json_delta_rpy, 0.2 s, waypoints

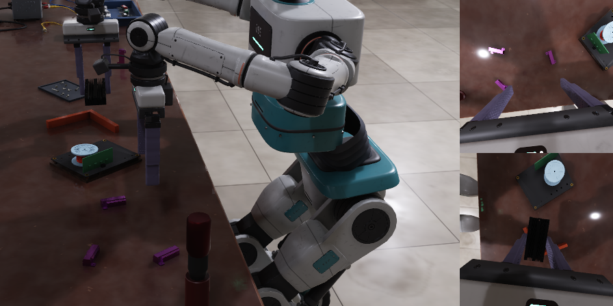R 529 -93 115, -3 8 -100, 100 -6 -3, 50. L 450 360 124, 1 0 -100, 1 -100 0, 128. Base. Camera 589 1675 758, -20 -88 -42, -98 21 4

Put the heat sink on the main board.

{"right": {"position": {"x": -7.7, "y": 52.7, "z": -2.0}, "rotation": {"roll": 1.6, "pitch": -0.2, "yaw": 12.0}, "grip": 0.29}, "left": {"position": {"x": 0.0, "y": 0.2, "z": -0.3}}}
